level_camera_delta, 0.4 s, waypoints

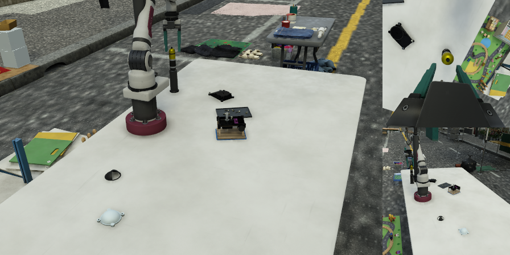R -111 564 1865, -2 99 -17, -100 0 10, 51. Camera 1535, -2 47 88, 100 4 0

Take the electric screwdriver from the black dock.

R496568474501500500500
